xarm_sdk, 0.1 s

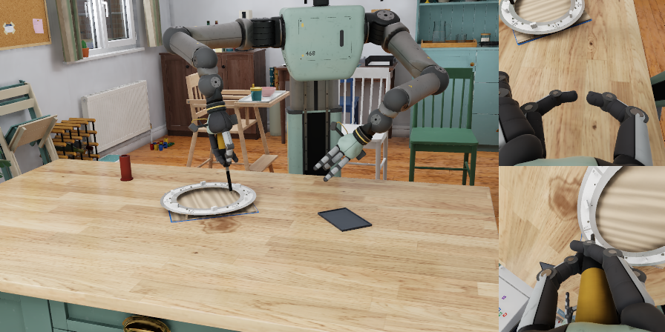R 597 -391 163, 29 17 -94, -88 -34 -33, 21, tips 0 -2 143, 23 -8 141, 0 36 147, -23 -5 144. L 501 -75 93, -25 -69 -68, -93 37 -3, 12, tips 0 16 129, 23 -102 129, 0 -14 130, -23 -102 129. Base. Camera 2224 -415 622, -96 5 -28, 6 100 -4
right.set_servo_cartesian([596.6, -391.0, 163.5, -160.7, 3.0, -67.5])
right.set_gripper_position(141)
right.move_thumb(0.0, -2.3, 143.0)
right.move_index(23.0, -7.5, 140.7)
right.move_middle(0.0, 36.3, 147.3)
right.move_ring(-23.0, -5.0, 143.8)
left.set_servo_cartesian([501.0, -75.3, 93.0, -177.4, -47.3, -113.6])
left.set_gripper_position(80)
left.move_thumb(0.0, 15.9, 128.7)
left.move_index(23.0, -102.2, 128.9)
left.move_middle(0.0, -13.6, 130.3)
left.move_ring(-23.0, -102.4, 129.1)
base.move(0.0, 0.0, 0.0)

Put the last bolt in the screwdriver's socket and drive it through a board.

right.set_servo_cartesian([618.3, -432.9, 158.9, -163.9, -3.4, -63.5])
right.set_gripper_position(38)
right.move_thumb(0.0, 16.7, 131.0)
right.move_index(23.0, -9.0, 140.0)
right.move_middle(0.0, 8.9, 139.6)
right.move_ring(-23.0, -5.6, 143.6)
left.set_servo_cartesian([500.9, -74.7, 93.6, -177.4, -47.3, -113.5])
left.set_gripper_position(83)
left.move_thumb(0.0, 16.3, 128.9)
left.move_index(23.0, -102.3, 128.9)
left.move_middle(0.0, -13.5, 130.3)
left.move_ring(-23.0, -102.1, 129.5)
